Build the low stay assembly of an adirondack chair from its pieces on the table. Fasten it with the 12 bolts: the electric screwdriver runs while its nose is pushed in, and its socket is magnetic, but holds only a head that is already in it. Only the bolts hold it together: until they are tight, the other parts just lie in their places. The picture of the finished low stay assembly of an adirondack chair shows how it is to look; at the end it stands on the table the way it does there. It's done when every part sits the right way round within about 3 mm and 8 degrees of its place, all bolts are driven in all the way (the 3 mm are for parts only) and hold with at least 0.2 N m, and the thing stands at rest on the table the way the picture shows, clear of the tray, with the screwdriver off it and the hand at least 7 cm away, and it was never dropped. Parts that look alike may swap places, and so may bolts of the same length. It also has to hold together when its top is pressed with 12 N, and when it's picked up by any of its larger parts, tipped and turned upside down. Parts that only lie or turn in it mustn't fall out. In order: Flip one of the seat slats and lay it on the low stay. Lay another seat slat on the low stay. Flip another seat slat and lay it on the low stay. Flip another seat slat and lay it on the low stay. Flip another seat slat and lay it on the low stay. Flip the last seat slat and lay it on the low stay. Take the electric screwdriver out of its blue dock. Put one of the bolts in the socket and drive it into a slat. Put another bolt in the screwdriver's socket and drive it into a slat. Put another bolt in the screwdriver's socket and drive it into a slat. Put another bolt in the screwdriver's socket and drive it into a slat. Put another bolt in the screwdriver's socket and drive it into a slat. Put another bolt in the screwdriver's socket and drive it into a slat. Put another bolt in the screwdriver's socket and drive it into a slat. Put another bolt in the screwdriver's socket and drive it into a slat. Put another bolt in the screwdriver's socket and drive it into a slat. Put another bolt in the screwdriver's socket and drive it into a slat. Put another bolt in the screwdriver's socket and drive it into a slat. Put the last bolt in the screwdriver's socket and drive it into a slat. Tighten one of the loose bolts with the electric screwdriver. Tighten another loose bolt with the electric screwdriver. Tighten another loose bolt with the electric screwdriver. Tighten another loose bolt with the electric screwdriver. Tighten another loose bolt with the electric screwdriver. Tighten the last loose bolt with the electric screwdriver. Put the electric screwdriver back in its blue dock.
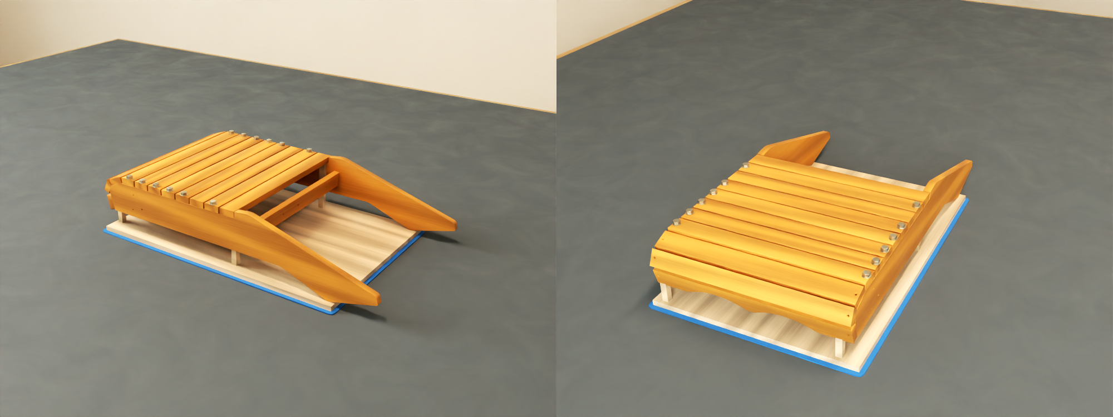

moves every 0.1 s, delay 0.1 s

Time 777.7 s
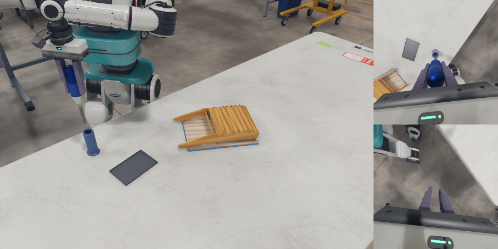C539 R321638498496600501480501402022e276594552 L410635455500600499402500521037e480582475

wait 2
L500499500
L500505500
L500516500
L501524501
L502526502
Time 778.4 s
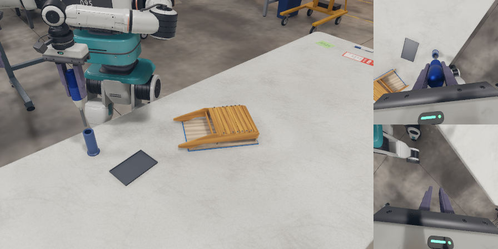C539 R321638498496600501480501402022e276594552 L410642455500600499402500522037e481585474

L503526501
L502527500
L501528499
L500528500
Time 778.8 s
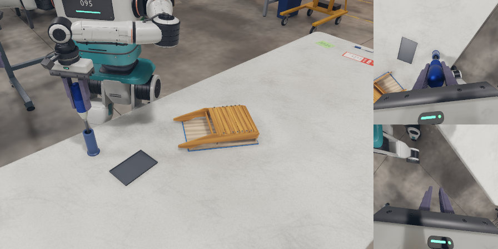C539 R321638498496600501480501402022e276594552 L411654455500600499402500521037e482592474

L501526500
L501523500
L501518500
L500512500
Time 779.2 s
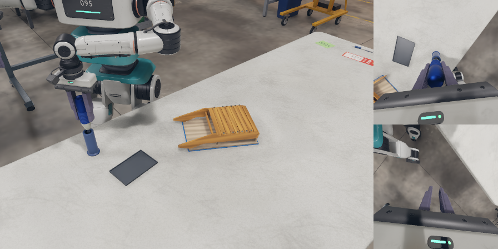C539 R321638498496600501480501402022e276594552 L411664455500600499402500521037e483596474

L499509500
L499507500
L500504500
hold
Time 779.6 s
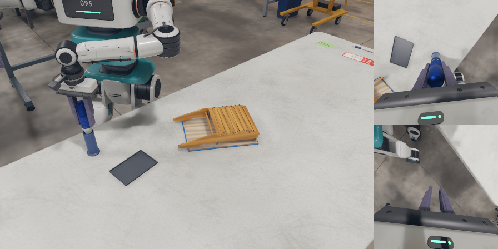C539 R321638498496600501480501402022e276594552 L411669455500600499402500521037e483599475

hold
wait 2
L501500500500500499525
hold
hold
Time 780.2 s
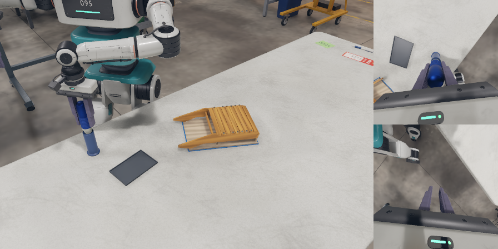C539 R321638498496600501480501402022e276594552 L411669455500600499402500521052e483599475

hold
hold
hold
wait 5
L500494500
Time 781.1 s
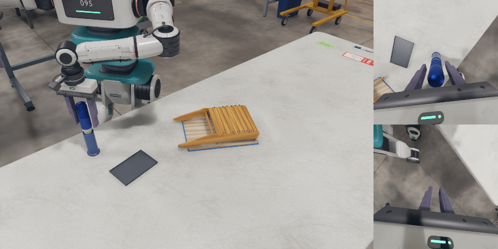C539 R321638498496600501480501402022e276594552 L411669455500600499402501521062e482599475

L499483501
L499472500
L500463500
L500460500
